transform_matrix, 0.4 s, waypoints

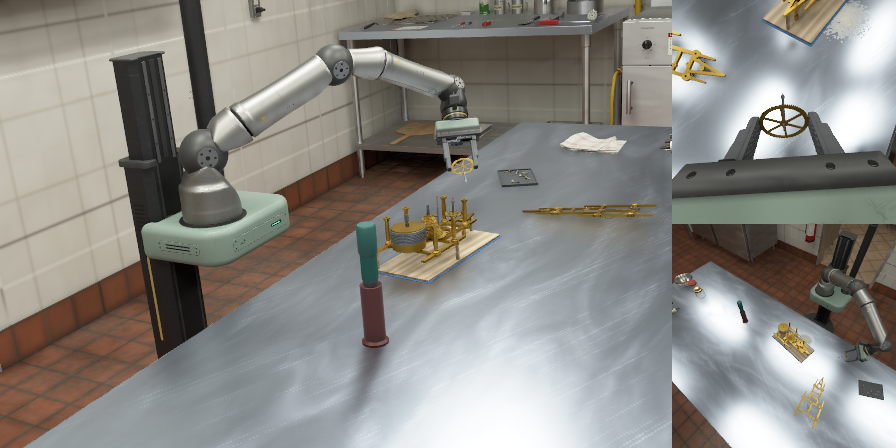R 509 441 859, 35 -55 -76, -85 -53 0, 57. Base. Camera 1374 -1505 1443, -52 79 -32, 85 52 -9
matrix: 0.399 -0.848 0.349 0.509 -0.641 -0.530 -0.555 0.441 0.655 -0.002 -0.755 0.859; gripper: 0.057
base: 0.000 0.000 0.000

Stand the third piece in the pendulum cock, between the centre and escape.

matrix: 0.427 -0.897 0.111 0.555 -0.858 -0.441 -0.264 0.316 0.286 0.017 -0.958 0.925; gripper: 0.047
